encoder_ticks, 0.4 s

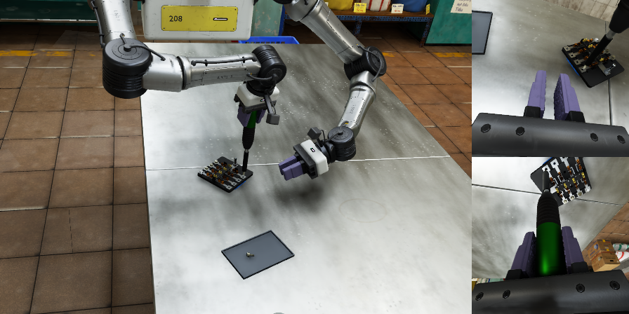R joints 78 0 -94 102 92 -91 82, 324 106 207, -24 -9 -97, 34 -94 0, 31. L joints 8 54 -40 104 -58 43 -90, 391 206 76, 16 -92 -35, -99 -17 0, 15. Torso joints 373. Base. Camera 1389 -206 867, -79 21 -58, 20 98 9
2930,2048,979,3204,3094,1014,2983,31,2142,2660,1595,3226,1389,2539,1026,15,373,0,0,2048

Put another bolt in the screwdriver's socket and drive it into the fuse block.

2925,2048,974,3202,3088,1018,2980,0,2142,2660,1595,3226,1389,2540,1026,15,374,0,0,2048
